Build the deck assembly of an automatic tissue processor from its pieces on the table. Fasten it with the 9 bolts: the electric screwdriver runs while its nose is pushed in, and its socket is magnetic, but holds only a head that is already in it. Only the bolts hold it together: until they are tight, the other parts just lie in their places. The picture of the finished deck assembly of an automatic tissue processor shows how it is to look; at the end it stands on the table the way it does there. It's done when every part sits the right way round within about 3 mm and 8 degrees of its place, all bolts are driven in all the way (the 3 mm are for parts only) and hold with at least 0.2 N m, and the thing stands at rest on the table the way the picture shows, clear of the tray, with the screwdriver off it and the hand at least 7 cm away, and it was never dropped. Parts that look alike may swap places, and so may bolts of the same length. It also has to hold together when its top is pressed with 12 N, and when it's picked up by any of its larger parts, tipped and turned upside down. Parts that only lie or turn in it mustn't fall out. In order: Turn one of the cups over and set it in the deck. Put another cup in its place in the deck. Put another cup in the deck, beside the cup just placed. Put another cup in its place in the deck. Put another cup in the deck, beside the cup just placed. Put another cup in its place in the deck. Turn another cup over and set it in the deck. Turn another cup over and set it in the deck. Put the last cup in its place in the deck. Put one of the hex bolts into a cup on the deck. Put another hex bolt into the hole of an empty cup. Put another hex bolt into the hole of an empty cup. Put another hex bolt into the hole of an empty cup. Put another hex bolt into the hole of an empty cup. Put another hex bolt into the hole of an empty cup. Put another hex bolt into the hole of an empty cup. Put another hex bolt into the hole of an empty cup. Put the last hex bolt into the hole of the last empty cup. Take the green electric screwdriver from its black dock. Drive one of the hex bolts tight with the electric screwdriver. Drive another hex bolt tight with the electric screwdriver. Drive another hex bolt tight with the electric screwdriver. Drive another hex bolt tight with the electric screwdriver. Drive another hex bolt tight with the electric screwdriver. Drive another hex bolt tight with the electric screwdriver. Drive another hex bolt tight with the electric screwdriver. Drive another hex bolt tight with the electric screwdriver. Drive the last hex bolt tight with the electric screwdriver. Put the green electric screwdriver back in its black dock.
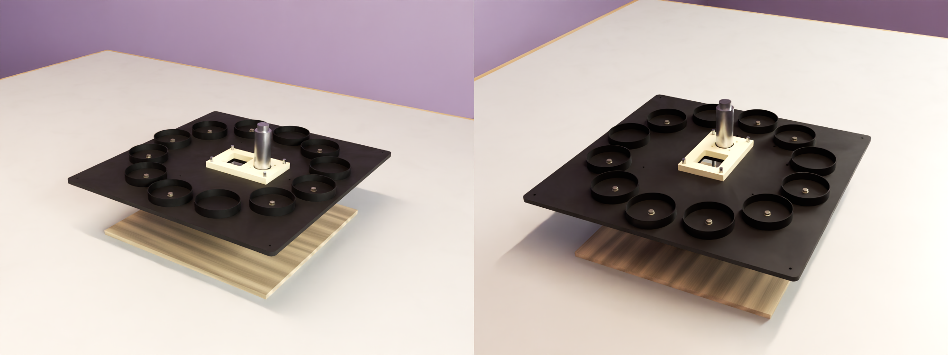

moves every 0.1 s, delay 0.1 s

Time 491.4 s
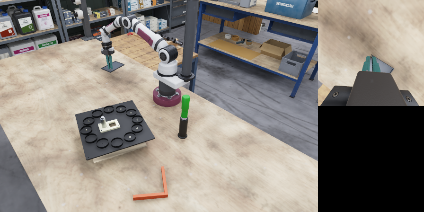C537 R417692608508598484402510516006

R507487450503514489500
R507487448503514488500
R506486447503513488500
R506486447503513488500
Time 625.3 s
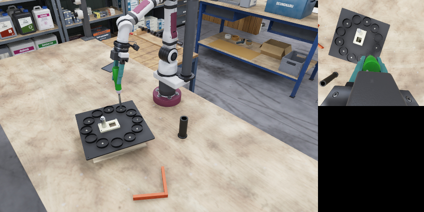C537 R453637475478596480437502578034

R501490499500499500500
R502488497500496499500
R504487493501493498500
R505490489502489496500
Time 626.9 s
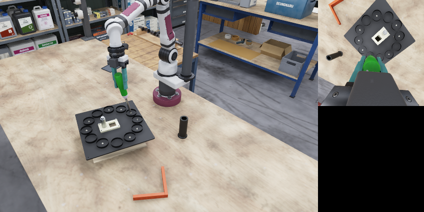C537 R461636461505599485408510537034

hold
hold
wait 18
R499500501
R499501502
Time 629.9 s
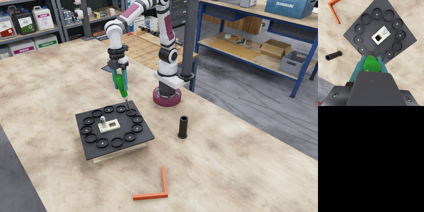C537 R461638462506599485408511537034

hold
R501502501
hold
R501503501
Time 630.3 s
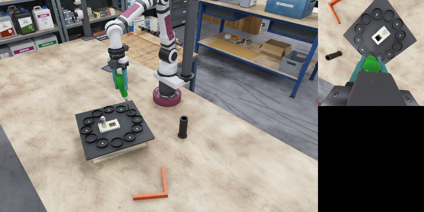C537 R461638462505599485408510537034

R501504501
R501503501500500500500
R503502502499500501500
R505502504498500503500
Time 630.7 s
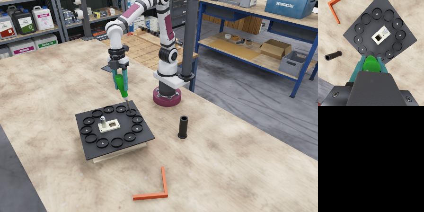C537 R461639462505599485408511537034

R505501505497500504500
R505500505497500503500
R504500504497500503500
R505501504497500503500
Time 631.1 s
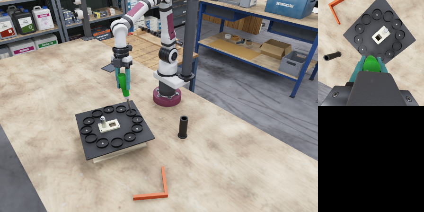C537 R464638464501598480407508536034

R505501504497500504500
R505500504497500503500
R504500505497500503500
R505501505497500503500
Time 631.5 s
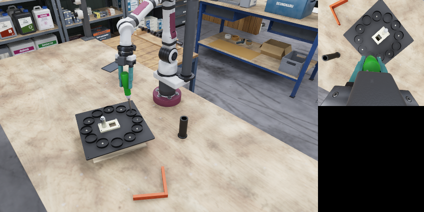C537 R466638466496597476407505536034

R505501504497500503500
R504502504498500503500
R502503502
R500504501
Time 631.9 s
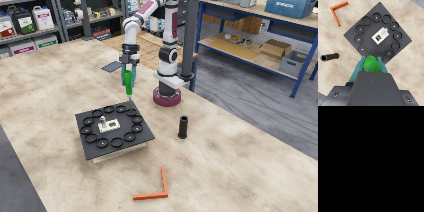C537 R468638468491595471407502536034

R500504500
hold
hold
hold
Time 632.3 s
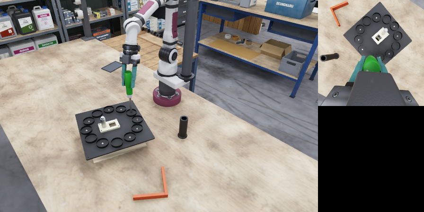C537 R468638468491595471407502536034

R500503500
hold
R500504500
hold
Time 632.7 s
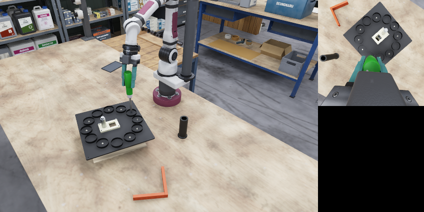C537 R468638468491595471407502536034

hold
hold
hold
hold
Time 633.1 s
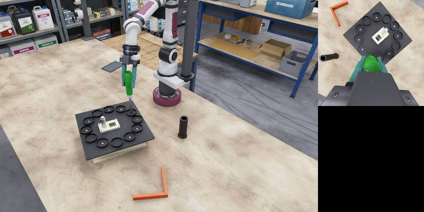C537 R468639468491595471407502536034

R500504501
hold
hold
hold
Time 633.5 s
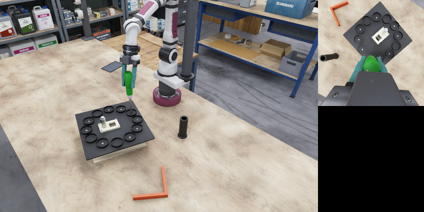C537 R468639468491595471407502536034

hold
R500504500
hold
hold
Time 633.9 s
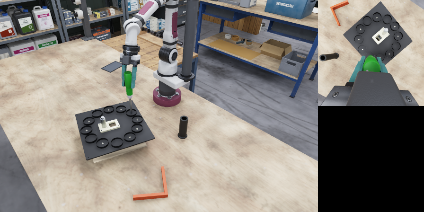C537 R468639468491595471406502535034

hold
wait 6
R500503500
R500501500500498500500
R500499500500497500500
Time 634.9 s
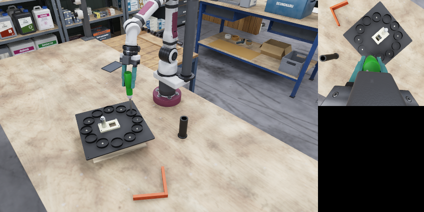C537 R468639468491595471407502536034

R500499500500497500500
R500499500500497500500
R500499500500498500500
R500498500
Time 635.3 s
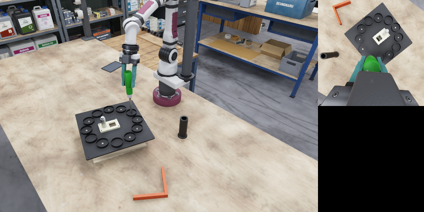C537 R468638468492595471405502531034

R500497500
R500496500
R500496500
R500497500
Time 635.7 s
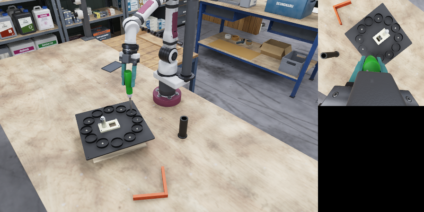C537 R468637468492595471405502531034

hold
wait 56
R500498500
hold
R500495500
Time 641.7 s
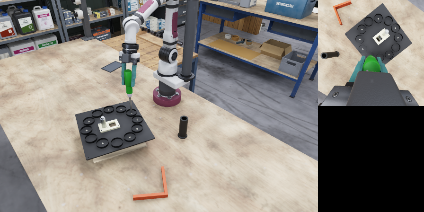C537 R468637468492595471405502531034

R501490499
R506488494499500500500
R512488486497499500500
R517493481495499500500
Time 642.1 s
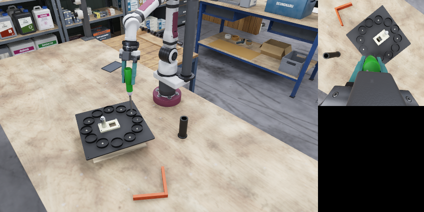C537 R469633467492595470405502531034

R517502481495499499500
R513508485496499499500
R507508492
R503504498
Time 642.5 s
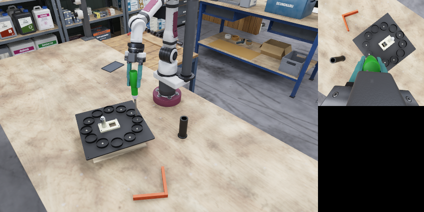C537 R476634460493593465405504530034

hold
hold
R500500500
hold
hold
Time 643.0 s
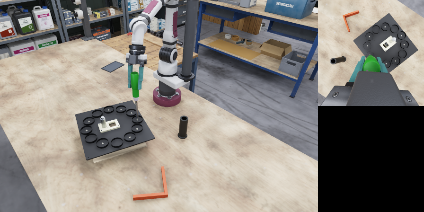C537 R476635459493593464405504530034

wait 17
R500500499
R500500498
R500501499
R500501500
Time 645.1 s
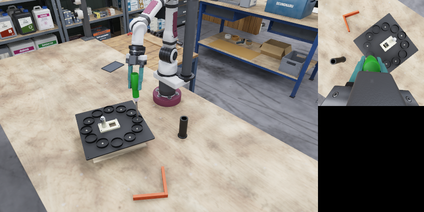C537 R476635458493593464405504530034

R500502500
R500502500
R500502500
R500501500
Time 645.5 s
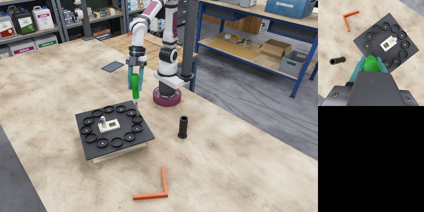C537 R476637458493593464405504529034

hold
R500500500
R500500499
R500500499
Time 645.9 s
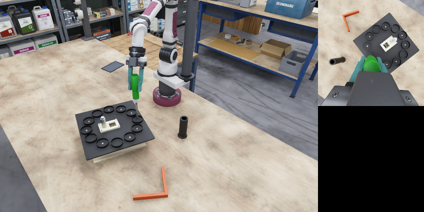C537 R476637458493593464405504530034

R500501500
R500502500
R500503500
R500502498501500500500
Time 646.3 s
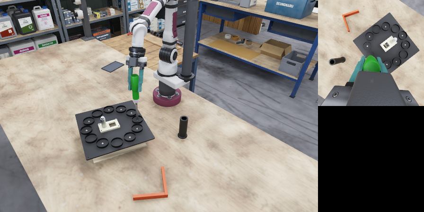C537 R476637458493593464405504530034

R500502495503500500500
R500502493504500500500
R500502493504500500500
R500503495503500500500
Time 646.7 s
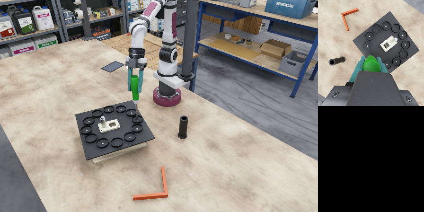C537 R476637456493595468405503530034

R500504498
R500505500
hold
hold
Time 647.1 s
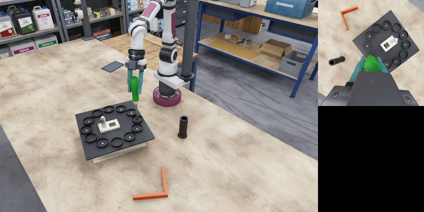C537 R476638455493595471405502530034

hold
R500504500
hold
hold
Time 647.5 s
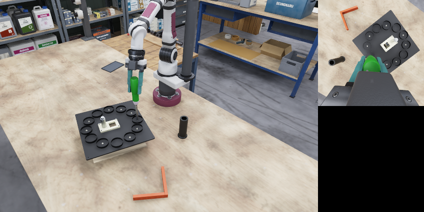C537 R476638455493595471405502530034

hold
hold
R501504500
hold
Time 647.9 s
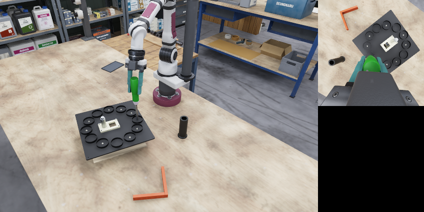C537 R476638455493595471405502530034

hold
hold
R500504500
hold
